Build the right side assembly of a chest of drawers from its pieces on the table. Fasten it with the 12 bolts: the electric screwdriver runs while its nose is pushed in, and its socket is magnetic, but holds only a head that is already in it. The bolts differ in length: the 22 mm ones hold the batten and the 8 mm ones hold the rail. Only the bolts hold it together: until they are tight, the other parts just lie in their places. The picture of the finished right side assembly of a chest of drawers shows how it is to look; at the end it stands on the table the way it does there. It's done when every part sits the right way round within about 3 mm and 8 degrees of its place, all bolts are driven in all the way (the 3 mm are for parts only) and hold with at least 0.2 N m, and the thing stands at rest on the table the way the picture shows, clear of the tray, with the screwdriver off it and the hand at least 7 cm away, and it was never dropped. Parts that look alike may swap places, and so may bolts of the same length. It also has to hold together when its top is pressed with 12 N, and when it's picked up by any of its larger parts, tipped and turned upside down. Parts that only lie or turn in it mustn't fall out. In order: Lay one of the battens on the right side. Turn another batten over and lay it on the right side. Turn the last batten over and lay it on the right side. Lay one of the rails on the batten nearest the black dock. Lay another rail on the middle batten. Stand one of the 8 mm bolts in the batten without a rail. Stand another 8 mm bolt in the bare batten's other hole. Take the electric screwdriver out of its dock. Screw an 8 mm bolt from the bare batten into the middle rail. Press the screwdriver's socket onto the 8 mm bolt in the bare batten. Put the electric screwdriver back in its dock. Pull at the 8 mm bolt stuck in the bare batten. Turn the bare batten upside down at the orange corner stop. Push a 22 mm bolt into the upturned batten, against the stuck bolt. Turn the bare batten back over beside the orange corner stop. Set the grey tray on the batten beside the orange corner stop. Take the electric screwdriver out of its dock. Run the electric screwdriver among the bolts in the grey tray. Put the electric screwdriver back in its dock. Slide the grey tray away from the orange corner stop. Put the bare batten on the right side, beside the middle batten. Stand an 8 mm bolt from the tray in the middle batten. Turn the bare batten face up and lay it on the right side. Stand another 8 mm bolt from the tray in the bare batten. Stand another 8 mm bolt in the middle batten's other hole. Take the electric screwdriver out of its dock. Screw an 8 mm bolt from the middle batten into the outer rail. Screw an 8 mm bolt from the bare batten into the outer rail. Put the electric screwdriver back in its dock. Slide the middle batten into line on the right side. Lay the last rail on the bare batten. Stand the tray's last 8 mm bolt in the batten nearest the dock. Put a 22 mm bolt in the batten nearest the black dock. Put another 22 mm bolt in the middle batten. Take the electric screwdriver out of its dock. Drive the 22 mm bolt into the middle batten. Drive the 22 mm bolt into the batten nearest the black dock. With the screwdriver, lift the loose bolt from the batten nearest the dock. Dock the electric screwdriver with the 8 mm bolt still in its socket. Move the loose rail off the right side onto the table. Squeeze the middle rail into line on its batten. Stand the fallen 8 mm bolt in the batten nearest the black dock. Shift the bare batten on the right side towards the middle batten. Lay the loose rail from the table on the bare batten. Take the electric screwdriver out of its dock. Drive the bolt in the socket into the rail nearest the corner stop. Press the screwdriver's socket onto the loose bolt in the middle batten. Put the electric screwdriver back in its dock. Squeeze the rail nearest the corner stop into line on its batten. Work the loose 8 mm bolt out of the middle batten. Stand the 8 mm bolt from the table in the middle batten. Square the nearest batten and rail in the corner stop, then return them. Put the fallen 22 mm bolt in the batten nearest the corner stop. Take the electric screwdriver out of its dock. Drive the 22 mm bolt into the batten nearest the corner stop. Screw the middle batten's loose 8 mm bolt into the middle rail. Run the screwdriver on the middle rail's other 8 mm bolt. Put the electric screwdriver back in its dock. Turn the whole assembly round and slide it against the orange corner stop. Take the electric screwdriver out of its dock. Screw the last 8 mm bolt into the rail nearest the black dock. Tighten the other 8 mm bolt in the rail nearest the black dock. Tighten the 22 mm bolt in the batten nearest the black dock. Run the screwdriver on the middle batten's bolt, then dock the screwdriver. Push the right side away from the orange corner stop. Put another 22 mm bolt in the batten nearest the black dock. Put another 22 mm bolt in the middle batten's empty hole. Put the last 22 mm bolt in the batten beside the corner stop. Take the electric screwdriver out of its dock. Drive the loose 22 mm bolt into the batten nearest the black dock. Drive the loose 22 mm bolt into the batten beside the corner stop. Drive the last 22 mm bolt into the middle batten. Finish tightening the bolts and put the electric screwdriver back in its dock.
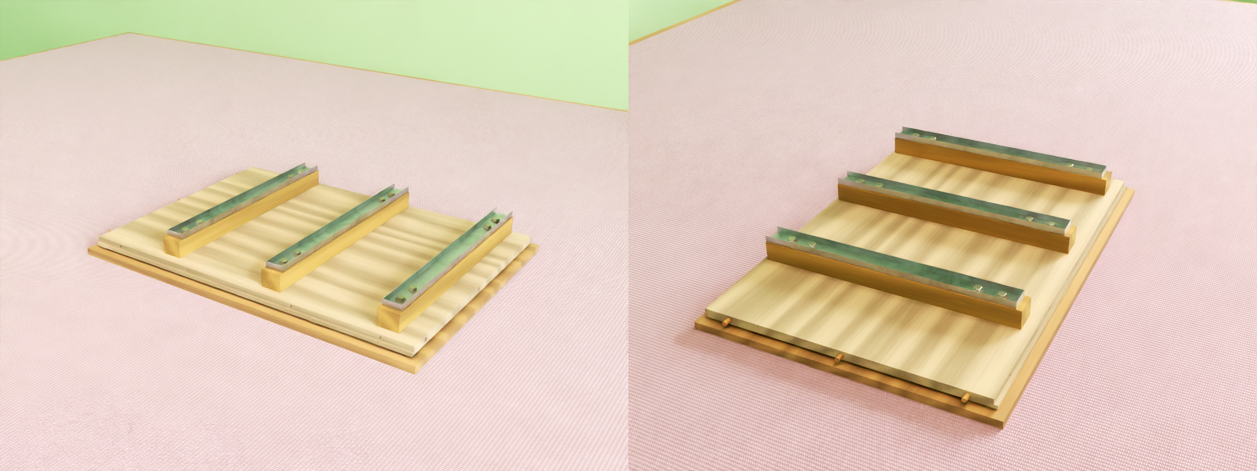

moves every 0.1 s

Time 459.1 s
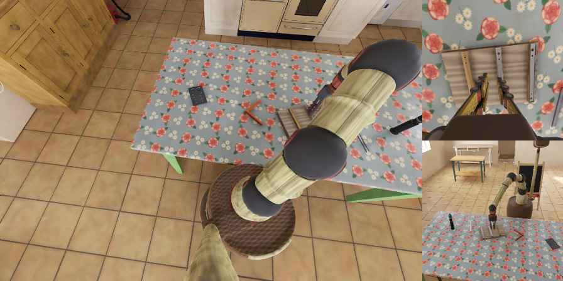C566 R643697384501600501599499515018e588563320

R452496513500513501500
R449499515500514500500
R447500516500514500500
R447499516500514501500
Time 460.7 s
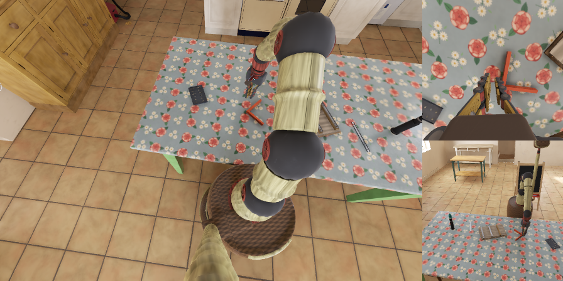C566 R558695410501600500579500439011e547558330

R447499515500514501500
R446499515500514501500
R445499516501514500500
R446498515501514500500
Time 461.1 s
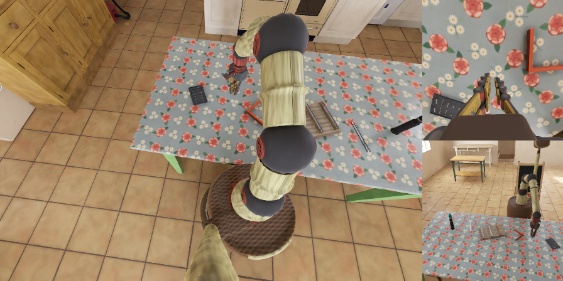C566 R535696416501600500565500424011e537561334

R447497515501514501500
R448496515501514501500
R448497515500514501500
R450500513500513501500
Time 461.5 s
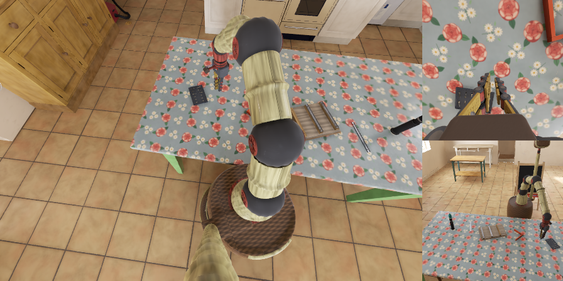C566 R510695424501600501545500411011e526566339

R455503513501512501500
R463504511501510501500
R473505509501507501500
R484505505500505501500
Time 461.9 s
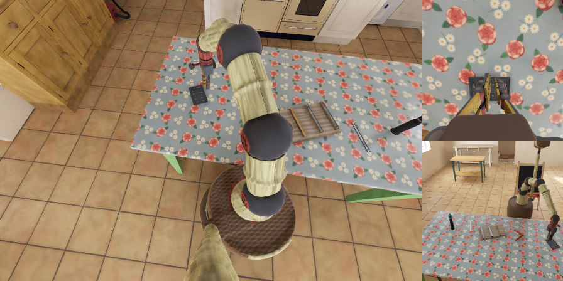C567 R493697429501600501531501405011e518572343

R493505501
R499502500
R501500500501500501500
R502499500
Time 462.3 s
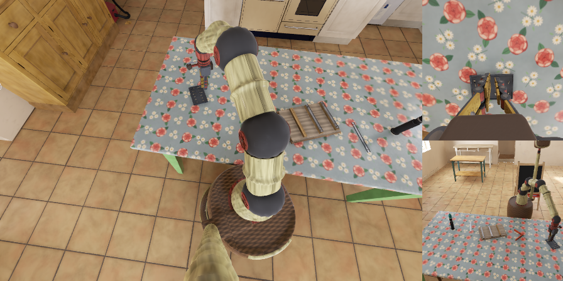C567 R491699429500600501529500404011e517574344

hold
hold
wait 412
R500498498
R497500496500502500500
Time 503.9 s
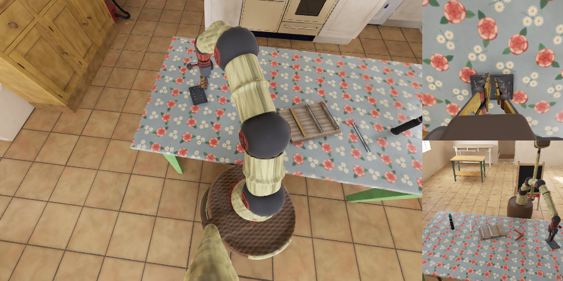C567 R491699429500600501529501404011e517573344

R494503495500503500500
R490507493500504500500
R487509492500505500500
R486511491500506500500
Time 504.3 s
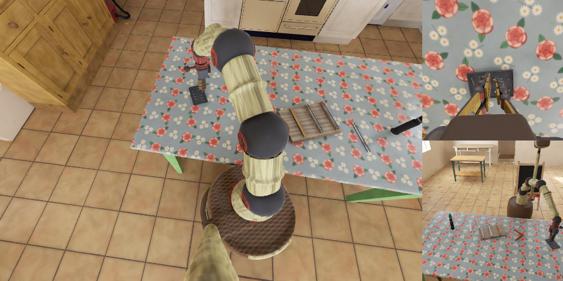C567 R487702427500600501523501403011e514575343

R488510493500505500500
R494508496
R499504499
R501502499
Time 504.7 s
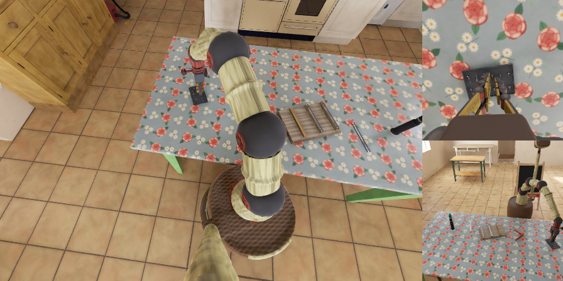C567 R483707425501600501519500402011e513577344

hold
hold
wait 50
R501500499
R501501500
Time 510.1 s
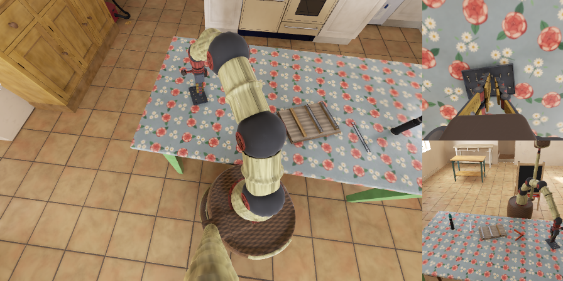C567 R483707425500600501519501402011e512577344

R501503500
R501505499
R501507498
R501506499
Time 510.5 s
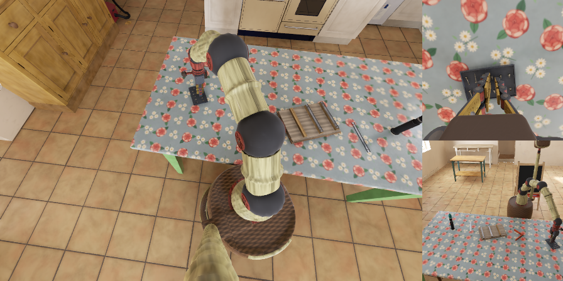C567 R483710425500600501519501402011e512578345

R501504500
R501502500500499500500
hold
hold
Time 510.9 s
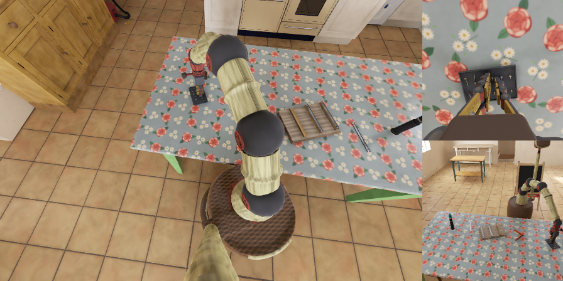C567 R483712425500600500520500402011e512580346

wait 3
R501499499
R501500499
hold
R501500500
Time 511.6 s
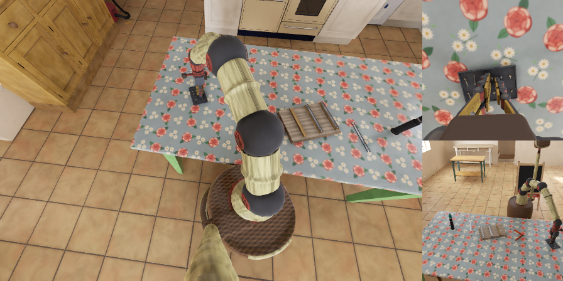C567 R483712425500600500520500402011e512580346

R501500500
R501501499
R502500499
R502500499
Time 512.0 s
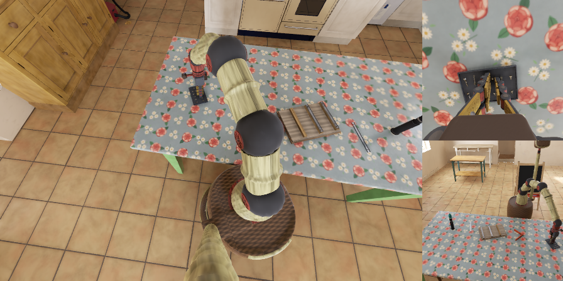C567 R483713425500600501520500402011e512580346

R502501499
hold
R501498499
hold
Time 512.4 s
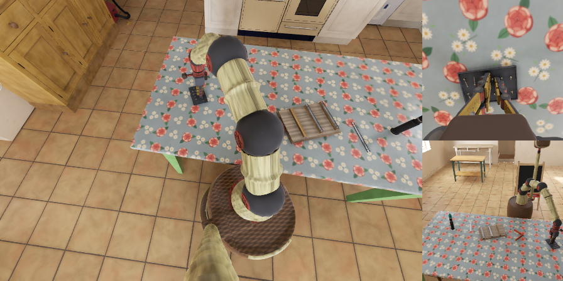C566 R483713425500600501520501402011e512580346

hold
hold
hold
hold
hold
hold
R501499500
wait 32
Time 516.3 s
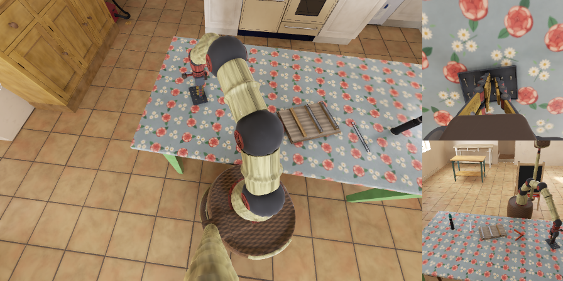C566 R483713425500600500520500402011e512581346

R501499499501500501495
R501499499501500501495
R501499499500500500489
hold
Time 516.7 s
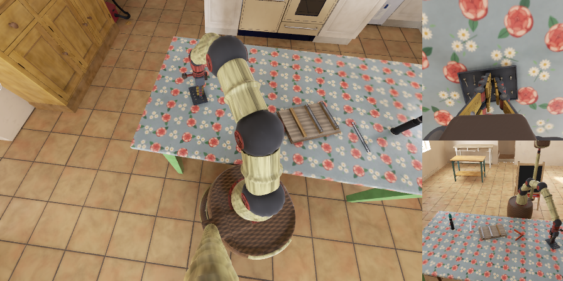C566 R483713425500600501520501402007e512580346

hold
hold
hold
hold
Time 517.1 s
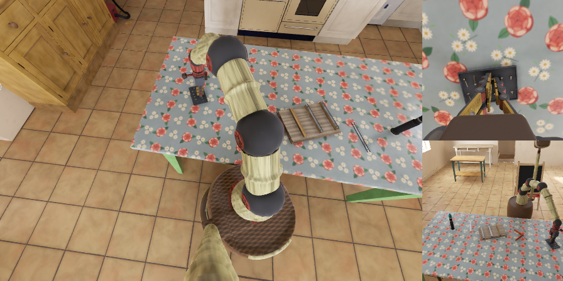C566 R483713425500600501520501402006e512580346

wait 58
R501498499
R502495499
R502491499
R501484499
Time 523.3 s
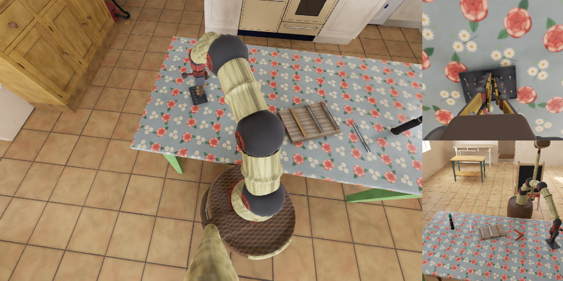C567 R483711425500600501520501402006e512579345

R501479499
R501473499
R503471498500498500500
R510474496500494500500
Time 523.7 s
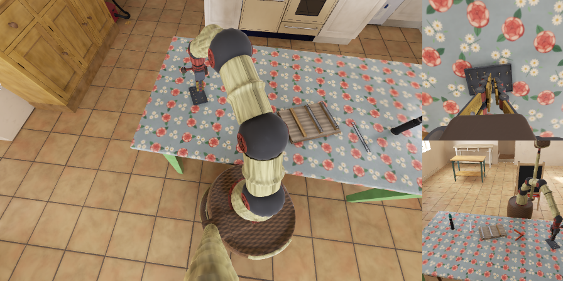C567 R484701425500600502522502402006e513573342

R519480491499489500500
R528487485499483500500
R535490480500477500500
R542494475500473500500
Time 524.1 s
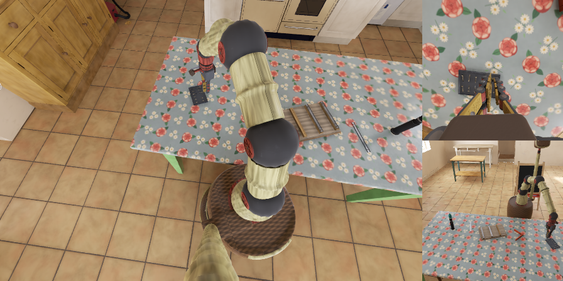C567 R494696419500600501544501410006e519566336

R546496473500471500500
R547498472499470499500
R546499473499469499500
R545500474499469499500
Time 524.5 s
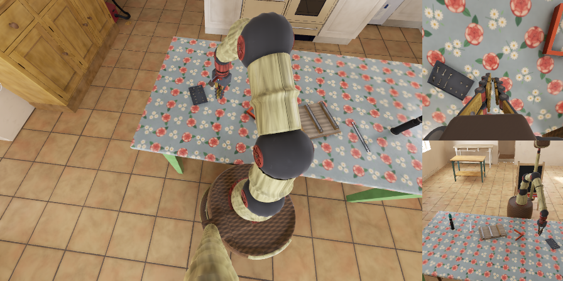C566 R516696407499600501581501442006e529558329

R545499475500469499500
R546499474500469499500
R546498474500469499500
R546498473499470499500
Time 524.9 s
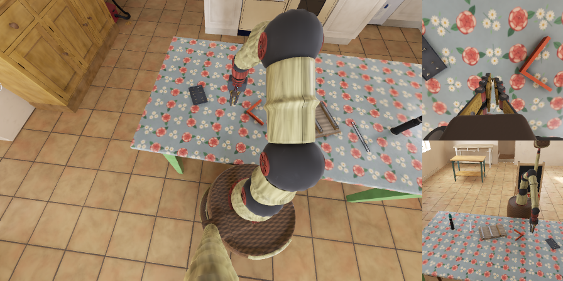C566 R535696397500600502599501484006e538553322

R546497473499470499500
R546498473499469499500
R546499473500469499500
R546499472500469499500
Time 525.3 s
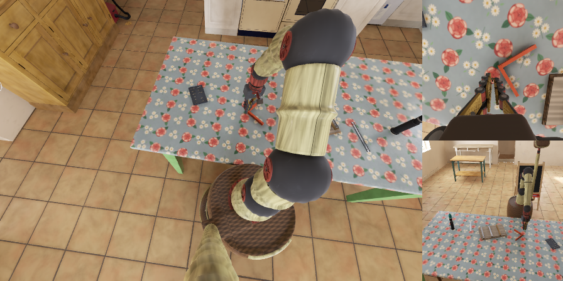C566 R555696386499600502596500529006e546549316

R544499473500470499500
R540500476499473499500
R535502480499476499500
R526504485500482499500
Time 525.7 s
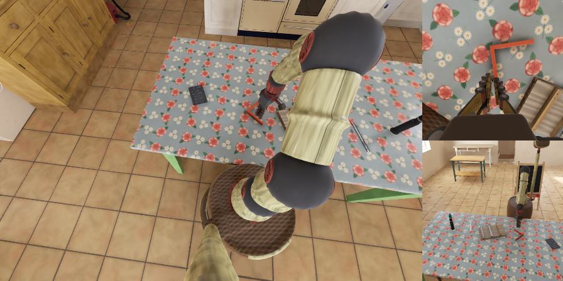C566 R571697377499600501578500563006e553548311

R517505489500488499500
R508505494500493499500
R503503498
R500501499
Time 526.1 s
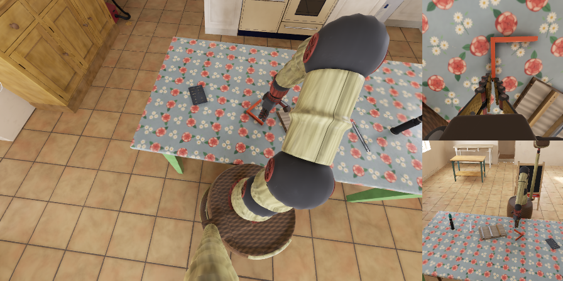C566 R574699375500600501572499569006e555549311

hold
hold
hold
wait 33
R500499499
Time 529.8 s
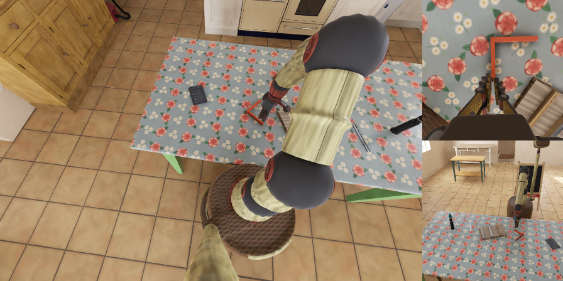C566 R574699375500600501572499569006e555549311

R500501500
R499505500
R498509499
R498511499
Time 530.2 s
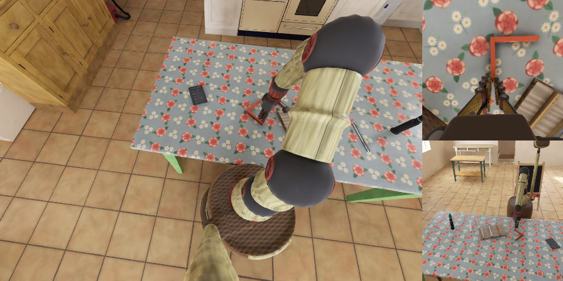C566 R574702375500600501572499569006e556550313

R498511499
R498510499
R499508500
R500504500
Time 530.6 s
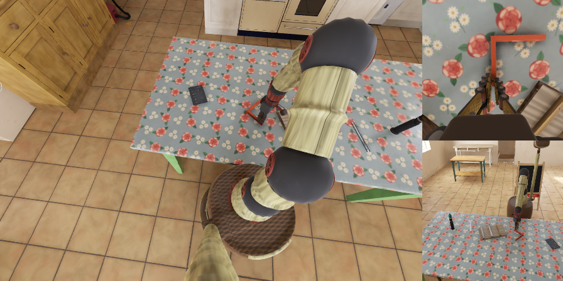C566 R573707375500600501572499569006e557553316

R500501500
hold
R499499499
hold
hold
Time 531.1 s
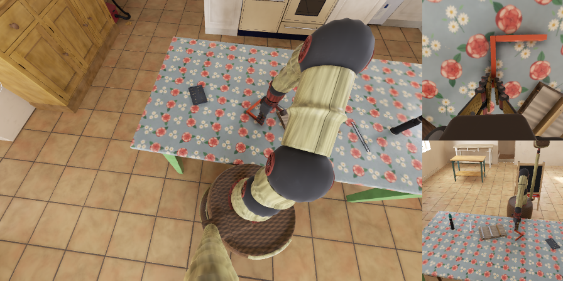C566 R573708376500600501572499569006e557553316

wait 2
R500499498
R500500498
R500501498
hold
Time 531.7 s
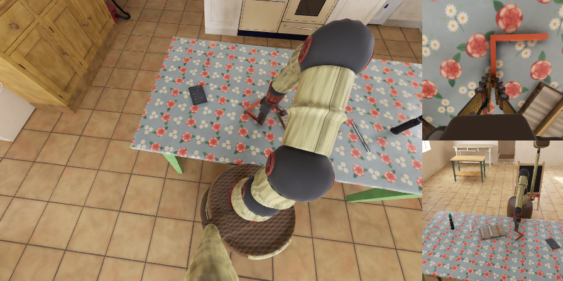C566 R574709375500600501572499569006e557553317

R499500499
R499501499
hold
R500498499
